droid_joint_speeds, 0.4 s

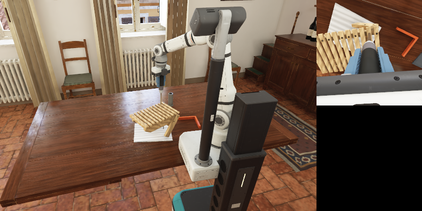R joints -38 8 107 0 65 13, 407 273 313, 1 0 -100, 43 -90 0, 31. Torso joints 455. Base. Camera -795 508 874, 85 -15 -50, -18 -98 0

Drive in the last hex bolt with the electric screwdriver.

[0.00, -0.07, -0.15, 0.00, 0.22, 0.00, 1.00, 0.000, 0.000, 0.000, 0.000]
